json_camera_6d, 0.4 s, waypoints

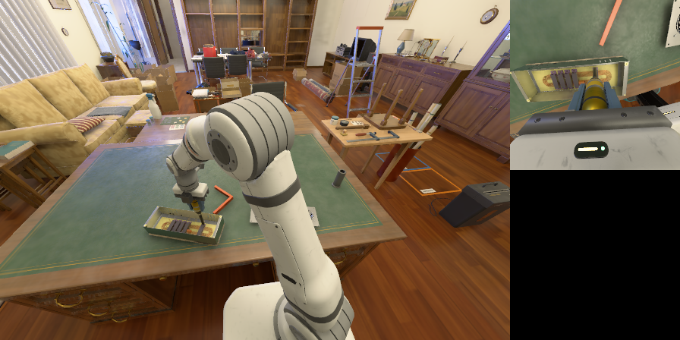R -230 147 675, -1 76 65, 99 11 -12, 33. Base. Camera 709, 0 -75 -66
{"arm": {"position": [-0.230, 0.147, 0.675], "rotation": [0.164, -0.643, 0.748, 0.986, 0.112, -0.120], "gripper": 0.033}, "base": [0.000, 0.000, 0.000]}

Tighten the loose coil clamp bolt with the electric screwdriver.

{"arm": {"position": [-0.229, 0.138, 0.682], "rotation": [0.162, -0.574, 0.803, 0.987, 0.115, -0.116], "gripper": 0.000}, "base": [0.000, 0.000, 0.000]}
